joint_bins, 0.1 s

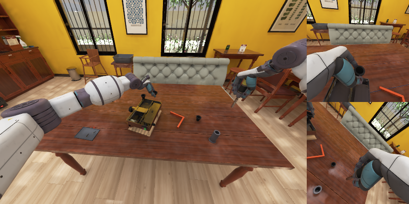R joints 77 70 -33 105 66 -84 18, 707 -495 344, -6 -11 -99, 99 8 -7, 22, tips 22 31 153, 34 75 153, 8 73 154. L joints 100 32 -80 80 64 -42 67, 922 -6 200, 1 -56 -83, -100 -3 1, 13, tips 21 -33 153, 24 -78 155, 9 -56 78. Torso joints 453. Base. Head 0 38. Camera 216 0 663, 79 0 -62, 0 -100 0

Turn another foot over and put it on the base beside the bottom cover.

128 128 128 128 128 128 128 16 128 128 128 128 128 128 128 128 128 126 125 126 124 134 137 123 0 128 128 128 128 128 128 128 128 128 128 128 128 128 128 128
